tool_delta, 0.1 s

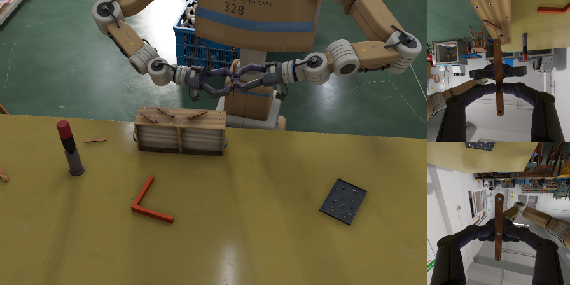R 72 741 998, 96 -2 -28, 28 -3 96, 21, tips 0 -20 129, 0 17 129. L 67 720 1000, -92 31 24, -25 0 -97, 7, tips 0 12 130, 0 -11 130. Base. Camera 1781, 1 70 71, 100 -1 0

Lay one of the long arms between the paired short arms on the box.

R500501507500500500496t500502499i500497499 L500500500500500500493t500495497i500508496 B500500500
